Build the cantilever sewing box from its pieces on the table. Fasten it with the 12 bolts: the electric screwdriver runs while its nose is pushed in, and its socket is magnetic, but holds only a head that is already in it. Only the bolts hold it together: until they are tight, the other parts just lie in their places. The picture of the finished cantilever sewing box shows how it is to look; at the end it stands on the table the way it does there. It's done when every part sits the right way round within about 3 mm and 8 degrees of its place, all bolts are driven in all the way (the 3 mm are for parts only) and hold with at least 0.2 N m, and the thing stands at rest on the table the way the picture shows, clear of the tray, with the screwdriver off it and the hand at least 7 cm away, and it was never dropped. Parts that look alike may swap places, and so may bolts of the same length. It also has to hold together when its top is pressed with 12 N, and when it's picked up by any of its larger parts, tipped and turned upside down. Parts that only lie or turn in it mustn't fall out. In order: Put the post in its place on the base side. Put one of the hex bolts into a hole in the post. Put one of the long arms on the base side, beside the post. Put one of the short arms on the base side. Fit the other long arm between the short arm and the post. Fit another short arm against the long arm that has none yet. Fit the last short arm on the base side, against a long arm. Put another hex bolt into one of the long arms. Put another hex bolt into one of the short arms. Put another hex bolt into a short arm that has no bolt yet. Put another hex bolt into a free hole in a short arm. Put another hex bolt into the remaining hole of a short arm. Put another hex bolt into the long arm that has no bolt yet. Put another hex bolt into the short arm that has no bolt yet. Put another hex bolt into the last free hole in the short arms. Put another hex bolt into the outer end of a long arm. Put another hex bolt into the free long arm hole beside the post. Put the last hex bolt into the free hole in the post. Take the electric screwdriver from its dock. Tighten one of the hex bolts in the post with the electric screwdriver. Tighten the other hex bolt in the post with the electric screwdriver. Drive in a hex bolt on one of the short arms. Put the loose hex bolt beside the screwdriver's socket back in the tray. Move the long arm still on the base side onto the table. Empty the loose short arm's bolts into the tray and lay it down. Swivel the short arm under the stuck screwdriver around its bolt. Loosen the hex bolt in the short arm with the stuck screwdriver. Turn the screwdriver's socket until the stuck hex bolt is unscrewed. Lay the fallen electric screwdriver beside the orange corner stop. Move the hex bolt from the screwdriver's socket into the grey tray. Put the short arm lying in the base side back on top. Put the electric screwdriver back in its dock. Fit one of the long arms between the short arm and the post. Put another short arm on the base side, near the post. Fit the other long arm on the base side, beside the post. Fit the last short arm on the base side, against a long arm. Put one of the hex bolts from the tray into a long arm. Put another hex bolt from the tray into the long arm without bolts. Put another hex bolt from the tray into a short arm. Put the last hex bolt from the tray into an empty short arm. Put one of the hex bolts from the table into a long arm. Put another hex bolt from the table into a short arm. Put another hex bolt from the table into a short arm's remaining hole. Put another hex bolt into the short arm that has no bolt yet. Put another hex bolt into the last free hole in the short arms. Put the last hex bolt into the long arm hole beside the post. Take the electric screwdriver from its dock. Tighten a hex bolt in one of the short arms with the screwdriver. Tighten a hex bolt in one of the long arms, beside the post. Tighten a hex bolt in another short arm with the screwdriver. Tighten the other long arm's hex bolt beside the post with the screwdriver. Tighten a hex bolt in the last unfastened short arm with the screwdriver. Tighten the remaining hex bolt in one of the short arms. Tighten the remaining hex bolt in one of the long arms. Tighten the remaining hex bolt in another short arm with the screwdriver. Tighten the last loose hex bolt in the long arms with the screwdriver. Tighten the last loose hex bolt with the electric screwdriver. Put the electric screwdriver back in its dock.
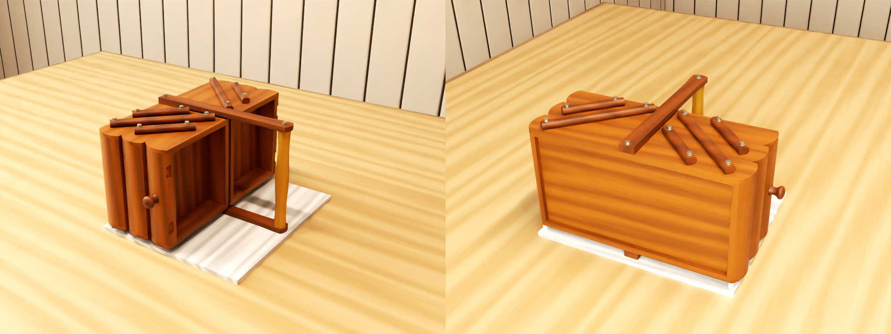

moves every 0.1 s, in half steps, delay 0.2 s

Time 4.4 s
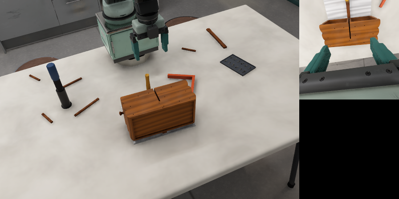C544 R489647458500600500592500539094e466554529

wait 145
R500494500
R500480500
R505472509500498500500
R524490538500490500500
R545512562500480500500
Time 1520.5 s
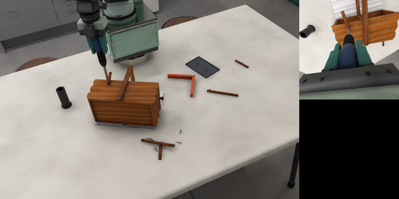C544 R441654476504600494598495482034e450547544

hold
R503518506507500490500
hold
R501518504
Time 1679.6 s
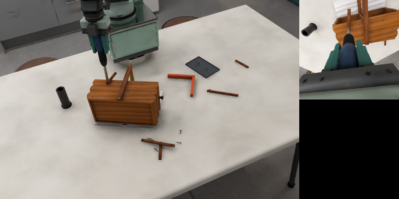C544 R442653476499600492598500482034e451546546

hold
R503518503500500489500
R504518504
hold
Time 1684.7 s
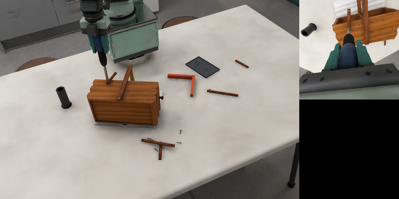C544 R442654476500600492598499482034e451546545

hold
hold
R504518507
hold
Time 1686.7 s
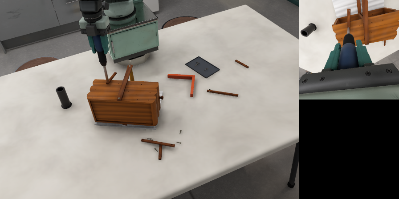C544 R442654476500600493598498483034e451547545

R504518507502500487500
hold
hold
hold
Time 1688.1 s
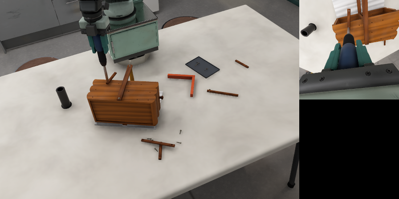C544 R442654476500600492598498482034e451546545

R503518506
hold
R504518504503500486500
hold
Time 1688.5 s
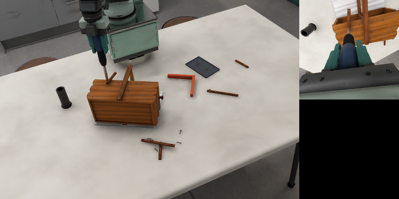C544 R442654476501600492598498482034e451546545

hold
hold
hold
hold
hold
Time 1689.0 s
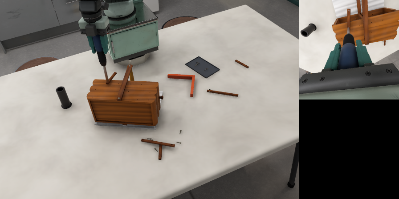C544 R441654476501600493598498482034e451547545

hold
hold
hold
hold
hold
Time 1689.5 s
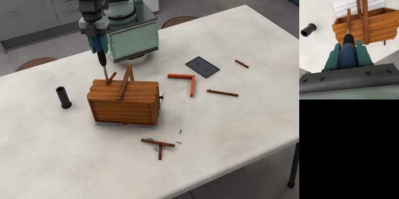C544 R441654476501600492598498482034e451547545

hold
hold
hold
hold
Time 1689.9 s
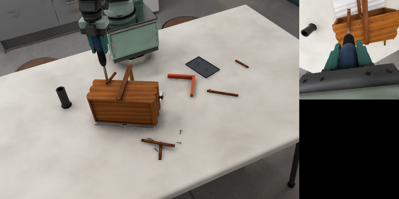C544 R441653476501600493598498482034e451547545

hold
R504518507
hold
R505518506
hold
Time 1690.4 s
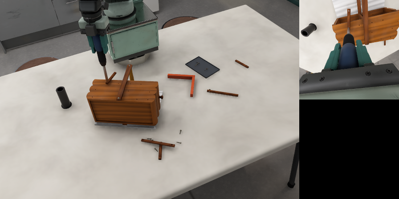C544 R441653476501600492598498482034e451546545

hold
hold
hold
hold
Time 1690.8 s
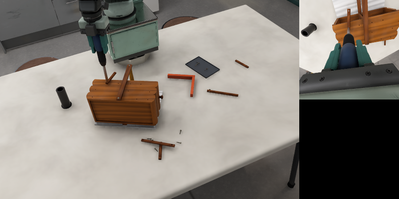C544 R441653476501600492598498482034e451546545

hold
hold
hold
hold
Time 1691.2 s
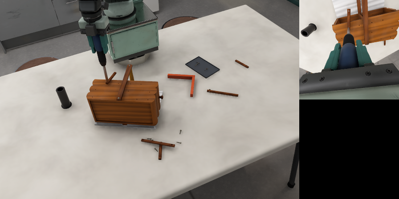C544 R441653476501600493598498482034e451546545

hold
hold
hold
R505518506503500486500
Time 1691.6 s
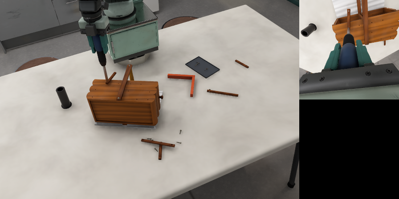C544 R441653476501600493598498482034e451547545

hold
hold
hold
hold
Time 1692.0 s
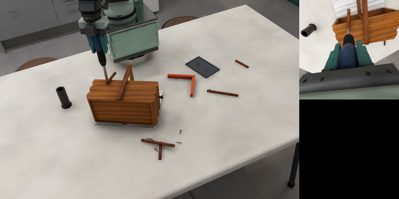C544 R441653476501600493598498482034e451547545

hold
hold
R504518504
hold
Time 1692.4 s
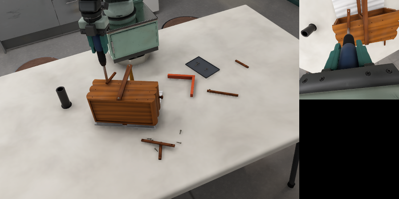C544 R441653476501600493598498482035e451547545

hold
hold
hold
hold
hold
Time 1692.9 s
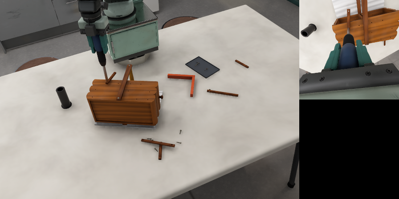C544 R441653476501600493598497482035e451547545

hold
hold
hold
hold
hold
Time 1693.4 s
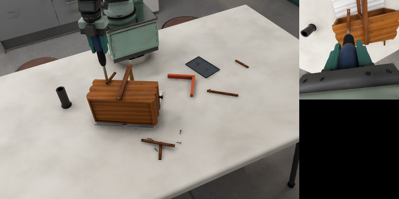C544 R441653476502600493598497482035e451547545

hold
hold
hold
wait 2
R504518504505498487500
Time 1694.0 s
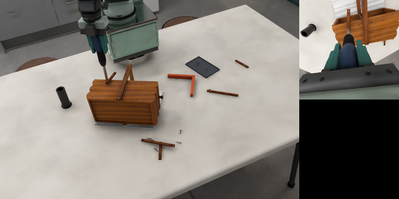C544 R441653476502600493598497482035e451547545

hold
R504520504
hold
hold
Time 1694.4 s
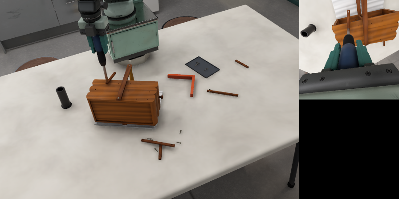C544 R442653476503600494598496483035e451547544

R501518504
R503518506502500487500
R504518504
hold
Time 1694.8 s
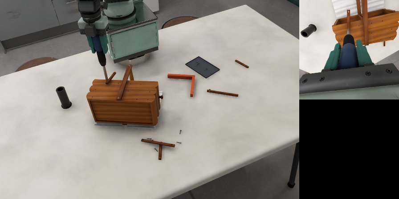C544 R441653476503600494598496483035e451547545

R503520503
R503518503
hold
hold
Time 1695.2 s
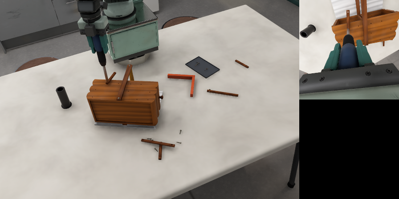C544 R441653476503600494598496483035e451547544

hold
hold
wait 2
R501520504
R503518506
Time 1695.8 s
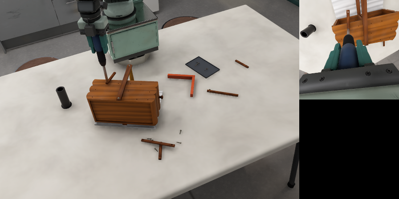C544 R441653476503600494598496483035e451547544

hold
R503518503503500489500
R503518503
hold
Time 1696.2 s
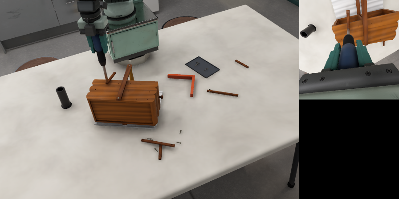C544 R441653476503600494598496483035e450547544

hold
hold
hold
hold
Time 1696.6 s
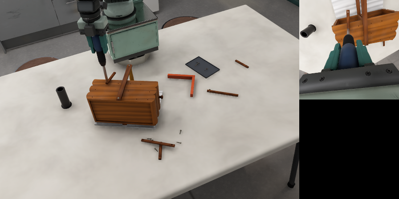C544 R441653476503600494598496483035e450547544

hold
R503520503
R504518504
hold
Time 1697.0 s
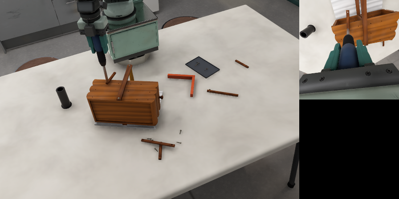C544 R441653476503600494598496483035e450547544

R503520503
R503518503
R501520504
R503518506
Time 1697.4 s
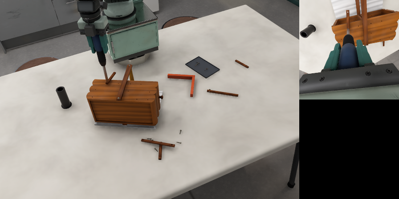C544 R441653476504600494598495483035e450547544

hold
hold
hold
hold
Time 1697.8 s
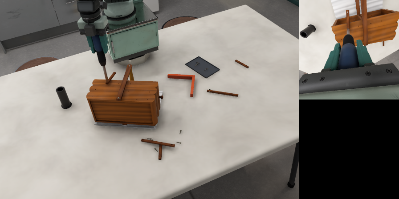C544 R441653476503600494598496483035e450547545

hold
hold
hold
R503518503
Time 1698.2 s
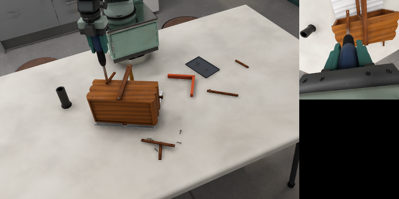C544 R441653476503600494598496483035e450547545

hold
hold
hold
hold
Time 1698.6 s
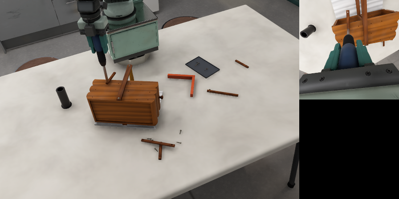C544 R441653476503600494598496483035e451547544

hold
hold
hold
R503520503
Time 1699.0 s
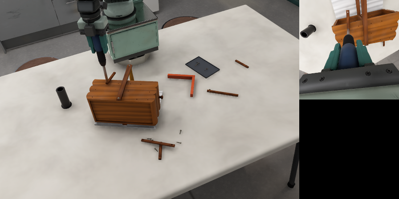C544 R441653476503600494598496483035e450547544

R503518503
hold
R504518504503500492500
R504518504503500494500
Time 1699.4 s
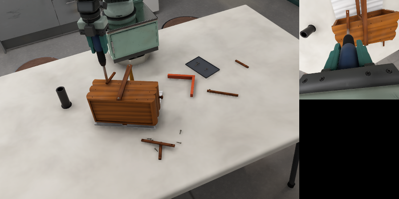C544 R441653476503600494598496483035e450547544

R504516504502500496500
R506516503503500497500
R506516503503500500500
R506514503501500501500
